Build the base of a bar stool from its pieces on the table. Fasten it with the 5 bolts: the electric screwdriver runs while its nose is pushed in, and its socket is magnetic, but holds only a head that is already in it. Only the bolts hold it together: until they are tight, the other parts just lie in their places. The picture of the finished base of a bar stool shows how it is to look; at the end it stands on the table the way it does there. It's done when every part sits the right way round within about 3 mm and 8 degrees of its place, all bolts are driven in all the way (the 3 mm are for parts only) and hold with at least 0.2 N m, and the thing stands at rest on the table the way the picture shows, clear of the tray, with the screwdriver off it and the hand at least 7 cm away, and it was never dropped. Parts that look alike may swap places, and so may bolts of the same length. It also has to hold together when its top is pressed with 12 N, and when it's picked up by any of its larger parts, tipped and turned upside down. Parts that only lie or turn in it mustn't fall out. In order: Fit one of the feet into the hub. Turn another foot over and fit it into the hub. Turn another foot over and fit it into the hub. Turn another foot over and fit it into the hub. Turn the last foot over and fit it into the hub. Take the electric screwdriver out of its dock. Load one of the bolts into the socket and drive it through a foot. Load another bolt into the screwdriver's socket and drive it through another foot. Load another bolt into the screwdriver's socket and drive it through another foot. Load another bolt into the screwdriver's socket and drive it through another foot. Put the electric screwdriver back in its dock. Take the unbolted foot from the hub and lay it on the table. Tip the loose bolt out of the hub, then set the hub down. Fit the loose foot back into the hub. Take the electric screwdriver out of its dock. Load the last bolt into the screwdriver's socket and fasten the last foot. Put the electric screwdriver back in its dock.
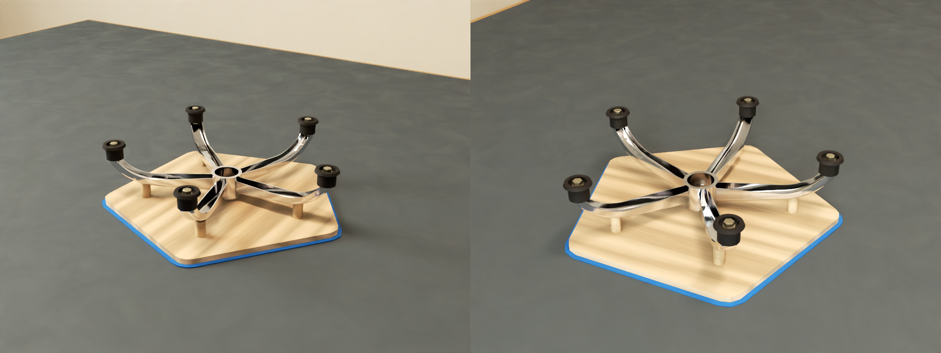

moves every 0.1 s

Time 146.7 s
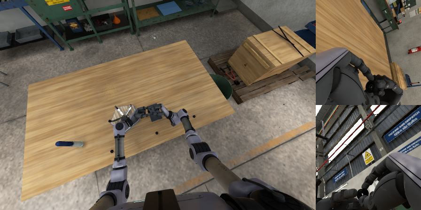C569 R487680309401500487491426566003t515534625i522560626m505545566r488542558l473539553e554648244 L483680308599500512511458410015t515474624i522432625m505457574r489460566l473462559e453653200

Lt500497500
Lt500497500i500503500
Lt500496500i500503500
hold
Rt501509497 Lt500497500i500503500
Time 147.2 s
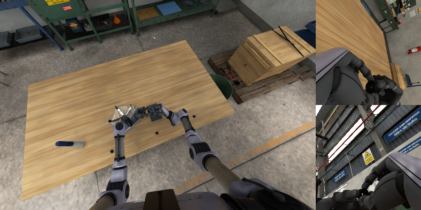C569 R487680309401500487491426566003t515534625i522560626m505545566r488542558l473539553e554648244 L483680308599500512511458410008t515470624i522435625m505457574r489460566l473462559e453653200

Lt500497500
Lt500497500i500503500
Rt502509498 Lt500496500i500503500
Lt500501500i500503500
Lt500498499i500502499
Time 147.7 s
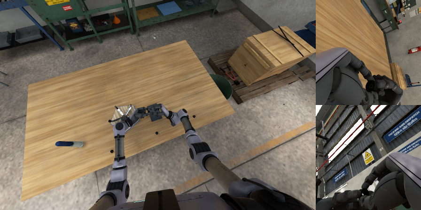C569 R487680309401500487491426566003t515534625i522560626m505545566r488542558l473539553e554648244 L483680308599500512511458410005t515468624i522438625m505457574r489460566l473462559e453653200

Lt501494498i500505498m500500497r500500498l500500498
Lr500500497
Lm500500497r500500497l500500497
Rt503509497 Lt500495499m500500497r500500497
Lm500500497r500500497l500500498
